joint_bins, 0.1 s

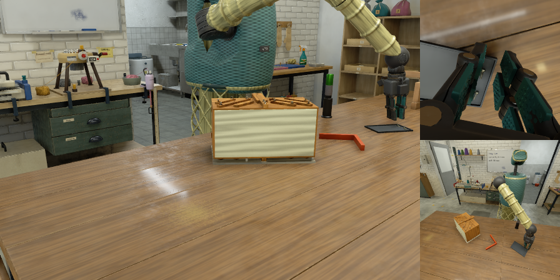R joints 112 -7 41 81 -48 -40 87, 758 222 49, 3 14 -99, 43 89 14, 21. Torso joints 625. Base. Camera 1552 -1230 387, -79 54 -29, 56 83 -1

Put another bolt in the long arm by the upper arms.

127 127 127 128 128 129 128 49 128 128 128 128
